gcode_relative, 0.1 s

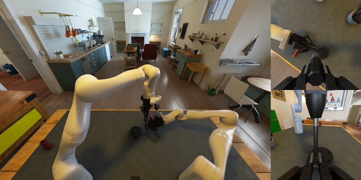R 396 -104 118, -24 94 -25, 97 25 0, 11. L 390 -82 330, 0 0 -100, -66 75 0, 32. Camera -72 0 843, 82 0 -58, 0 -100 0

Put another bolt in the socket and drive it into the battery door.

T1 G91 G1 X0.0 Y0.0 Z0.0 A0.0 B0.0 C0.0 S16.5
T2 G91 G1 X0.0 Y0.0 Z0.0 A0.0 B0.0 C0.0 S21.7
